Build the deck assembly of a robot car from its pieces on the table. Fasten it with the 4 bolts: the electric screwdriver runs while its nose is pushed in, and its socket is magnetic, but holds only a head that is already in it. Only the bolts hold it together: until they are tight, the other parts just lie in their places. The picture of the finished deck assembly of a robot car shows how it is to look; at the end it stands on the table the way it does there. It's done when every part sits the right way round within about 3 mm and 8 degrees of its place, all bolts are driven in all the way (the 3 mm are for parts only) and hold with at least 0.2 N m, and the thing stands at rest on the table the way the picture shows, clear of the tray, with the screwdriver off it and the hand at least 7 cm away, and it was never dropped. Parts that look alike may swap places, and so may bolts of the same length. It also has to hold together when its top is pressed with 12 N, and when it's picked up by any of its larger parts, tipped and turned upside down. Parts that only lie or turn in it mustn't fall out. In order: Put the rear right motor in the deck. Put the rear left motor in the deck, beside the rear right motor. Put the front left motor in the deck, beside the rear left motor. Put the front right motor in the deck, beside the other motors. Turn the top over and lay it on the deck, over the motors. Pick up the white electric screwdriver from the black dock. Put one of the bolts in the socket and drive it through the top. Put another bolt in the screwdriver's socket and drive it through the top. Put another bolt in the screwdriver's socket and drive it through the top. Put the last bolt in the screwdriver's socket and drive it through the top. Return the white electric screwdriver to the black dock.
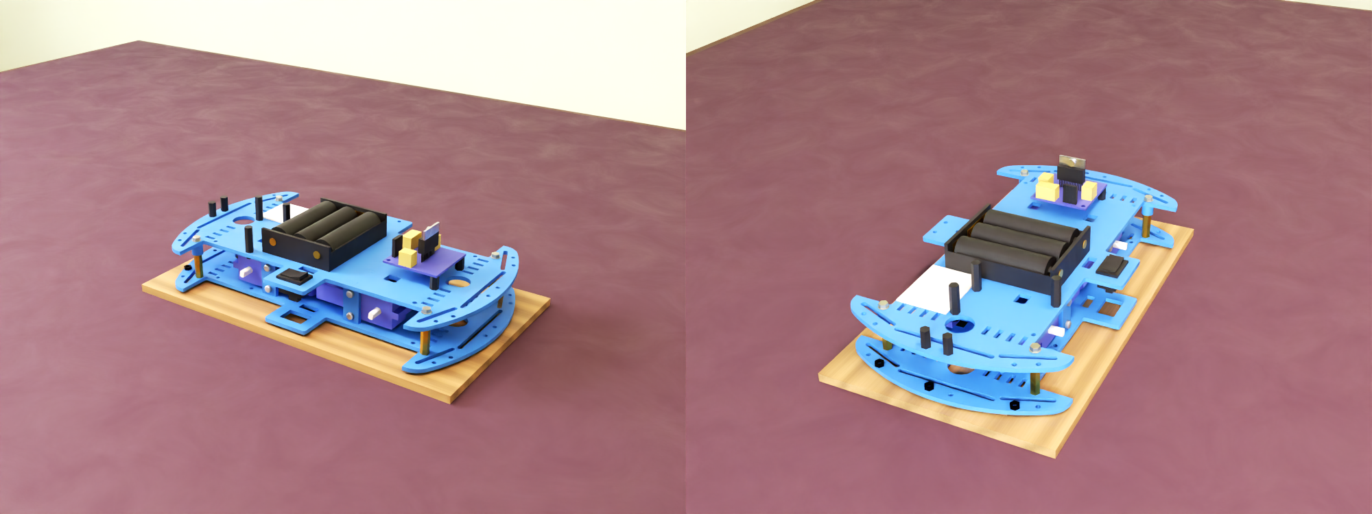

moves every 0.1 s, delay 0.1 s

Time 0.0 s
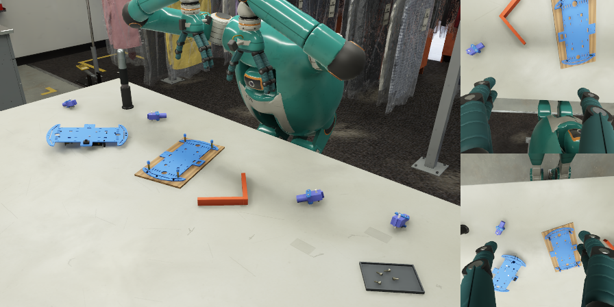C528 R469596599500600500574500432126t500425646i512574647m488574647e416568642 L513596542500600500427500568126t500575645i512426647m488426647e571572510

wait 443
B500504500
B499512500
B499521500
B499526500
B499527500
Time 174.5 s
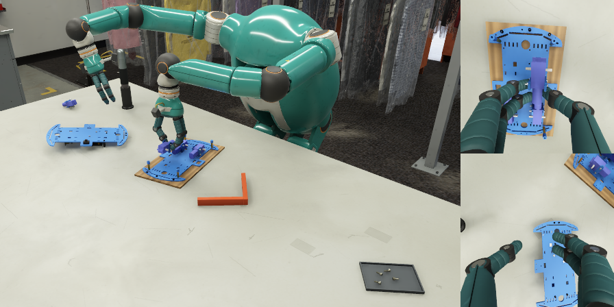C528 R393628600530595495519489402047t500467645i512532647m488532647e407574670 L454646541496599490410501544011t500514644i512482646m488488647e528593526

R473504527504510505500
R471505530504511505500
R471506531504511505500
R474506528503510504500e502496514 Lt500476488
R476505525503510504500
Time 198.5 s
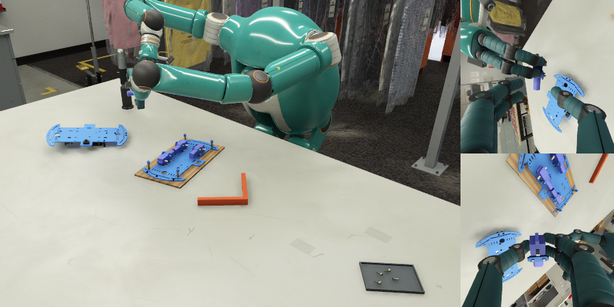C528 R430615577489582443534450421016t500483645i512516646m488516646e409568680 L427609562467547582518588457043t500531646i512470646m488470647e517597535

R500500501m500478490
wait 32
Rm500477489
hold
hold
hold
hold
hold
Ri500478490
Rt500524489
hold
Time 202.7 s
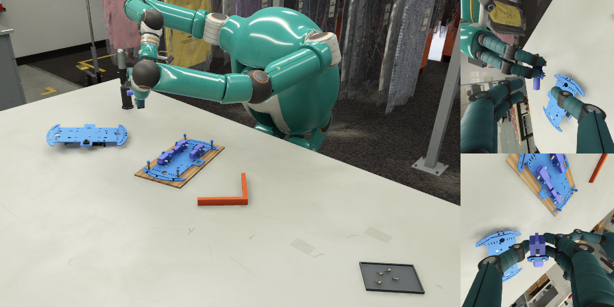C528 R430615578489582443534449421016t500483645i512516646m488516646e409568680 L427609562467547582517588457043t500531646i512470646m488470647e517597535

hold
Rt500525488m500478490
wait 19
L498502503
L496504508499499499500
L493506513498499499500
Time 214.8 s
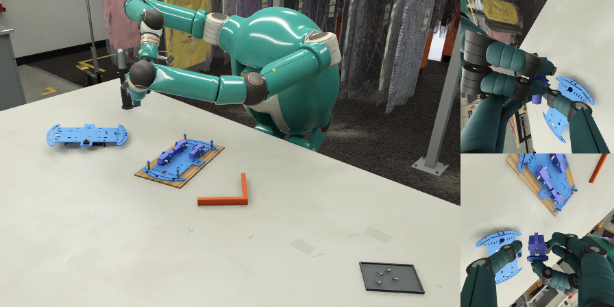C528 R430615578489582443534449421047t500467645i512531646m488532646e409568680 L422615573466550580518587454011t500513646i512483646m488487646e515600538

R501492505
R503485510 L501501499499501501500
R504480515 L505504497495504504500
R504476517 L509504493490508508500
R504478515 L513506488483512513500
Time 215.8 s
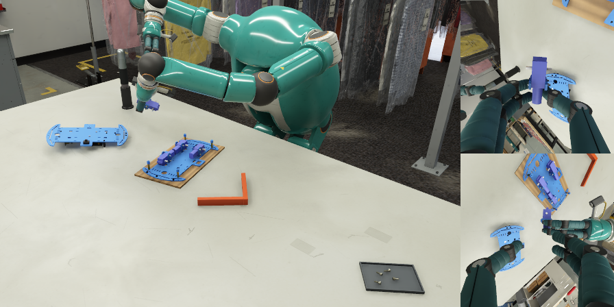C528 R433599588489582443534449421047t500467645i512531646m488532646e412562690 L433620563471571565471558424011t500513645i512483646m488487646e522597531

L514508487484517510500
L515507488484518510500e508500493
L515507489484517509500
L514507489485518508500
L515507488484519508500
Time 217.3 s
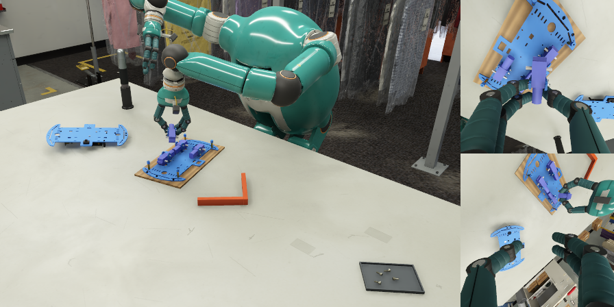C528 R433599588489582443534449421047t500467645i512531646m488532646e412562690 L456634544488598517401490486011t500513645i512483646m488487646e535594521

L514508488488522499500
L517510487486526497500
L518512486485528496500
L515515488488524496500
L510518492492516497500i500524488
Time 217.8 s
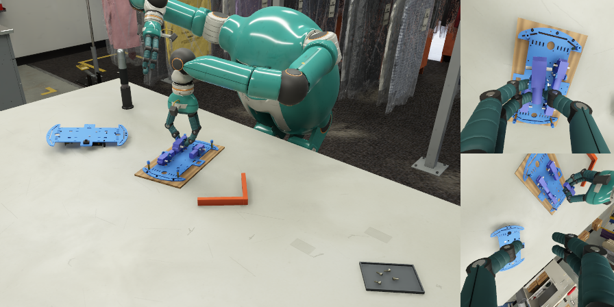C528 R433599588489582443534449421047t500467645i512531646m488532646e412562690 L466640536495600494408498538011t500513645i512483646m488487646e540592519

L505520497496508499500
L501516499
L500508500i500524489
hold
hold
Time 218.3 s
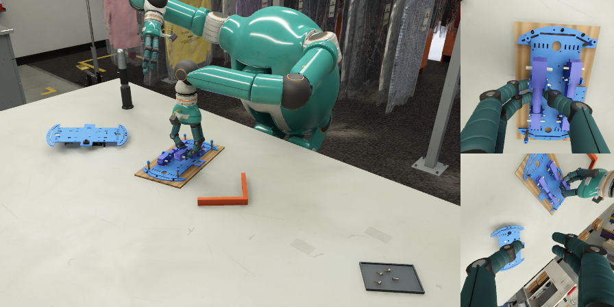C528 R433599588489582443534449421047t500467645i512531646m488532646e412562690 L467647535496599491411500545011t500513646i512483646m488488646e541595519

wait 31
Lt500474487
hold
hold
hold
L499502500
L498507500499499499500
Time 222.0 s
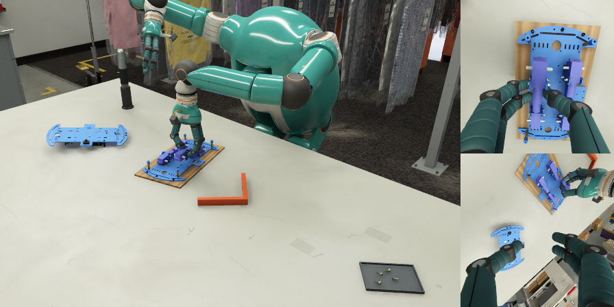C528 R433599588489582443534449421047t500467645i512531646m488532646e412562690 L467647535496600491410500544011t500514646i512483646m488488646e541595519

L498511501499498499500
L499511501
L500510500
L501508500
L501505500
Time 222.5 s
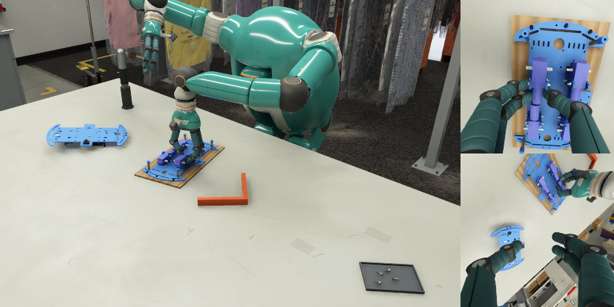C528 R433599588489582443534449421047t500467645i512531646m488532646e412562690 L467652535497599490410501543011t500514646i512483646m488488646e540598519

L500502500
L500501500
L501501499
hold
L502501499
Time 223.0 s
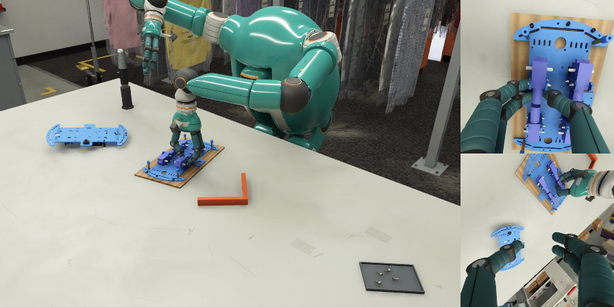C528 R433599588489582443534449421047t500467645i512531646m488532646e412562690 L467653535496599490410501543011t500514646i512483646m488488646e541598519

L501501500
L500501501
L499501501
L499501502
hold
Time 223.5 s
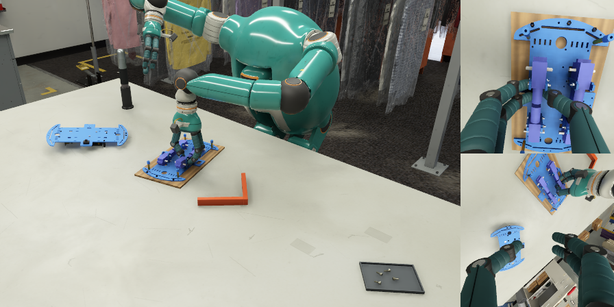C528 R433599588489582443534449421047t500467645i512531646m488532646e412562690 L467653535496599490410501543011t500514646i512483646m488488646e541598519

L500501501501500499500
L501500500503500498500
L500500499505500498500
L499500499506500497500
L499499499506500497500
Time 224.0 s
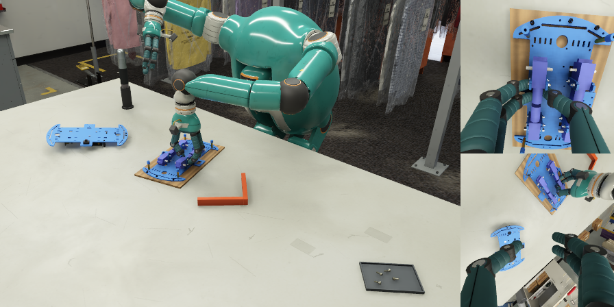C528 R433599588489582443534449421047t500467645i512531646m488532646e412562690 L467653535500600496410501543011t500514646i512483646m488488646e540598520

L498499498506500497500
L499500498
hold
L500501500499500501500
L500501500498500501500
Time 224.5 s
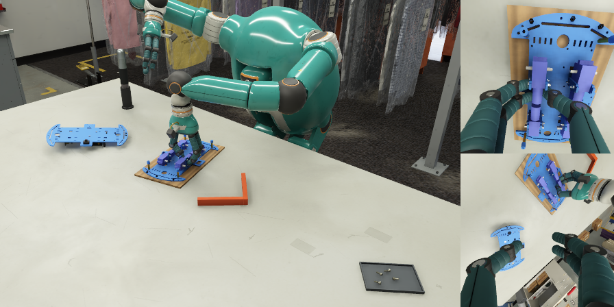C528 R433599588489582443534449421047t500467645i512531646m488532646e412562690 L467653535502600502410501543011t500513646i512483646m488488646e539599520

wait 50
Li500524488
hold
hold
hold
hold
hold
hold
hold
hold
hold
hold
hold
hold
hold
hold
hold
hold
hold
hold
hold
hold
R498501500t500496500i500505500m500505500 Lt500480491i500519492m500516493
R492504498502501500500t500487500i500513500m500513500 Lt500493498i500507498m500506498
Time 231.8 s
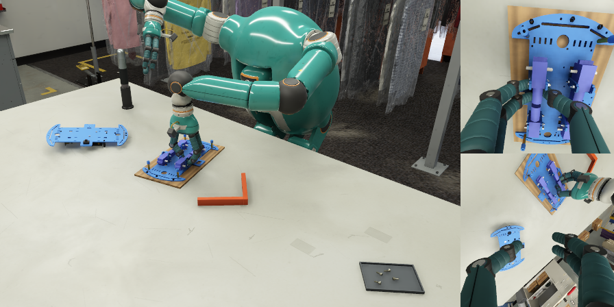C528 R433599588489582443534449421049t500466645i512532646m488532646e412562690 L467653535502600500410501543011t500514646i512483646m488488646e539599520

R483509496505501500500t500479500i500521500m500521500 Lt500501500i500499500m500499500
R475515492507501499500t500477500i500525500m500525500 Lt500502500i500498500m500498500
R469519491509502499500t500480500i500522500m500523500e496503485 L500500500t500503500i500497500m500497500
R468520491509502499500t500487500i500515500 L500494500t500504500i500497500m500496500
R471517492508502500500t500490500 L499486500t500510499i500491500m500490500
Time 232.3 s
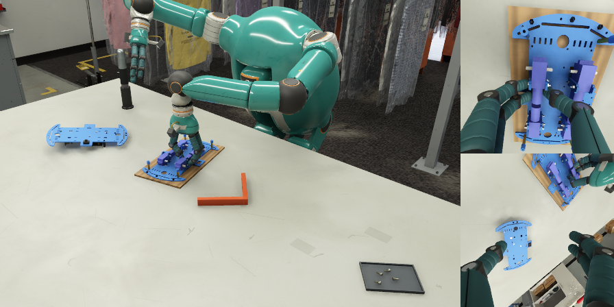C528 R421607585489588454531459414105t500439646i512561647m488562647e411564685 L467653535502600500410502543017t500517646i512480646m488485647e539599520

R474517494507502500500 L499478500i500493500
R474517494507502500500 L500475500t500505499i500497500m500494500
R472518494508502499500t500500499 L503476497i500501500
R471519493508502499500t500501500 L506479492
R471519492508502500500 L508482489
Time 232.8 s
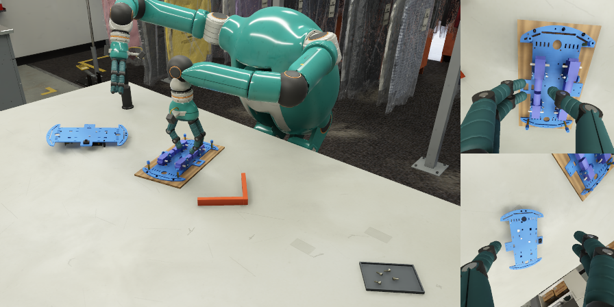C528 R406616582489594467528471408116t500432646i512566647m488566647e409567676 L467641534501600500410501543033t500525645i512475646m488476647e539593519

R472518492508502500500 L509483488
R473517492508502500500 L509483488
R473517492507502500500e501504476 L508484488
R472518493507502500500 L507486490e507489497
R471518492508502500500 L506489493
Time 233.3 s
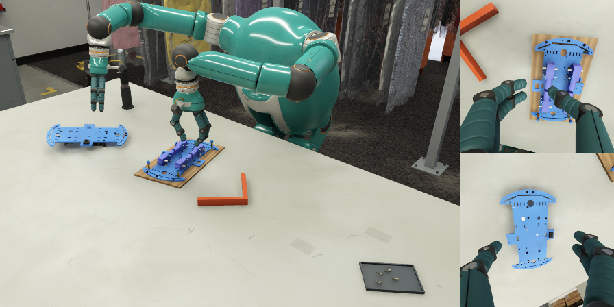C528 R389627578490598483524486404116t500433646i512566647m488566647e408571661 L473632527502600500410502543032t500525645i512475646m488476647e544587517

R470519492508502501500 L503493496
R470522492509502501500 L501500499
R469522492509502500500
R470522492507502500500
R480521495504502501500
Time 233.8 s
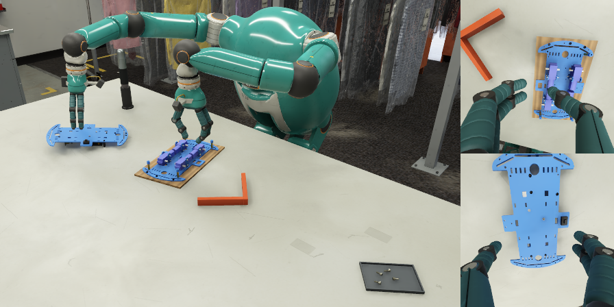C528 R374637574490599498521500402116t500433646i512566647m488566647e411577645 L473630526502600500410501543032t500525645i512475646m488476647e545586517

R492518498502501501500
R498510500
hold
hold
hold
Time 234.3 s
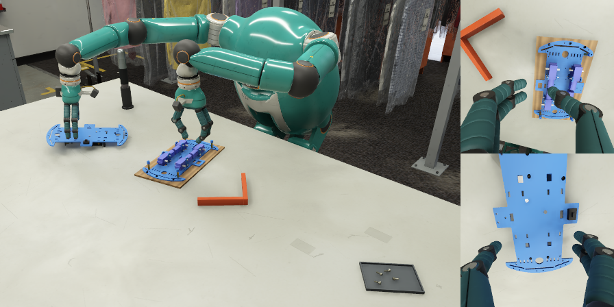C528 R371643573489599501520503402116t500433646i512566647m488566647e414582637 L473630526502600500410501543032t500525645i512475646m488476647e545586517

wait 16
R499505500
R499513500
R499521500500499500500
R499524499
R499521499
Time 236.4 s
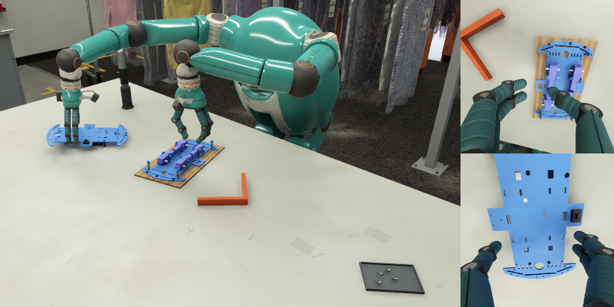C528 R370648573489599501520503402116t500433646i512566647m488566647e414585637 L473630526502600500410501543032t500525645i512475646m488476647e545586517

R499515500500500501500m500499500
R499509500t500505500i500496500m500495500
hold
Ri500496500m500495500
Rt500502500i500496500m500495500
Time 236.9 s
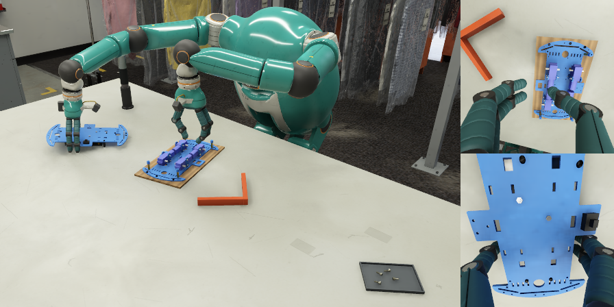C528 R370656573488599501520504402106t500437646i512562647m488561647e414589636 L473630526502600500410501543032t500525645i512475646m488476647e545586517

Rt500502500i500496500m500495500
Ri500496500m500495500
Rt500503500i500496500m500495500
Rt500503500i500496500m500495500
Rt500503500i500496500m500495500
Rt500503500i500496500m500495500
Rt500504500i500496500m500495500
Rt500504500i500495500m500495500
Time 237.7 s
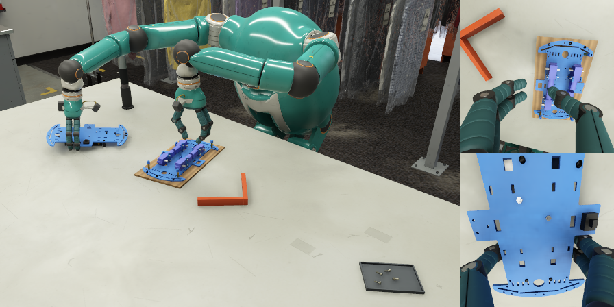C528 R370656573488599501520503402091t500443646i512554647m488550646e414588636 L473630526502600500410501543032t500525645i512475646m488476647e545586517

Rt500504500i500495500m500495500
Rt500499500i500495500m500495500
Ri500495500m500499500
Ri500495500
Ri500495500m500501500
Rt500503500i500500499m500499500
Rt500517500i500492500m500490500
Rt500529498i500483499m500480499
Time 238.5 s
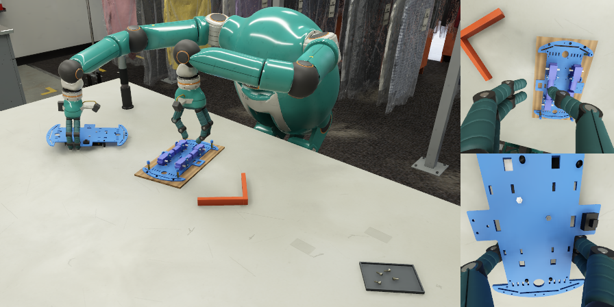C528 R370656573488599501520503402085t500443646i512545646m488546646e414588636 L473630526502600500410501543032t500525645i512475646m488476647e545586517

Rt500535495i500475497m500474496
Rt500531496
Rt500528497i500476497m500475497
hold
R500499500
Rt500527497
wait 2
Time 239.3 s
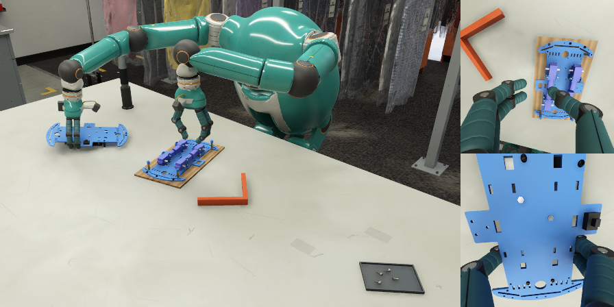C528 R370656573488599501521503402073t500452645i512543645m488543645e414588636 L473630526502600500410501543032t500525645i512475646m488476647e545586517

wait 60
R500499500 Lt500504500i500497500m500496500
R499493500 L502497500501497504500t500512500i500488500m500488500
R500486500500501499500 L505494500503494509500t500520500i500480500m500480500
R505479499499504497500 L510490500507490515500t500525500i500475500m500475500
R511477497498509495500 L512488500509487519500t500519500i500481500m500481500
R518479494498515492500e501488498 L512488499509487519500
